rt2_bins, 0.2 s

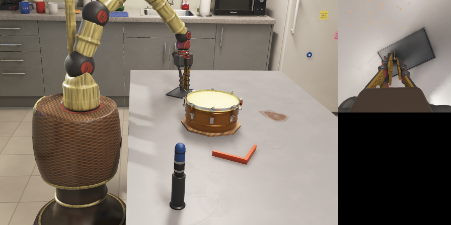R 530 321 24, 5 -7 -100, -85 -53 0, 11. Base. Camera 264 -1623 694, 9 92 -39, 100 -8 3

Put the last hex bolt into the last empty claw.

0 129 126 136 128 128 128 255 128 128 128
